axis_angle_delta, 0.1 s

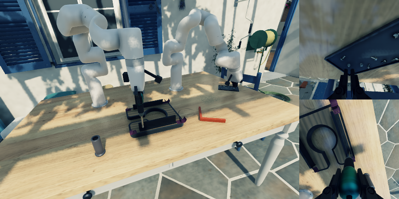R 525 -91 218, 0 0 -100, 94 -34 0, 36. L 283 744 43, -10 40 -91, -97 -26 0, 6. Camera 1072 -184 487, -86 22 -46, 29 95 -8

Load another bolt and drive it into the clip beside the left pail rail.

right position: 0.0 0.0 0.1; gripper: 0.0
left position: 0.0 0.1 0.0; gripper: 0.8
